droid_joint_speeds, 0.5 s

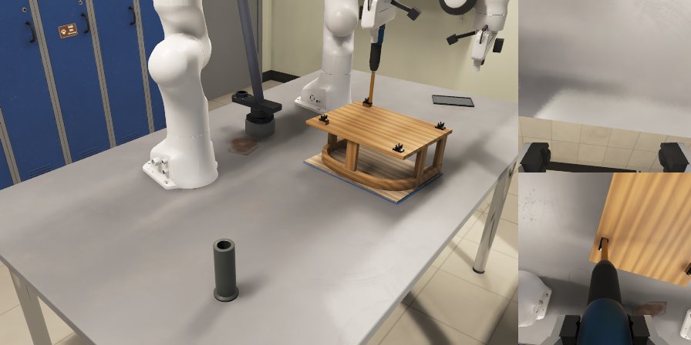R joints 32 0 29 118 -1 62 51, 328 122 340, 3 0 -100, 19 -98 0, 34. L joints -35 -5 25 141 3 44 -2, 523 441 230, 0 0 -100, -17 99 0, 80. Camera 939 -1093 620, -58 67 -47, 76 65 0

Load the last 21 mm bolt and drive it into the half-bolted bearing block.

[0.00, 0.00, 0.00, 0.02, 0.00, -0.02, 0.00, 1.00, 0.00, 0.00, 0.00, 0.00, 0.00, 0.00, 0.00, 0.00]
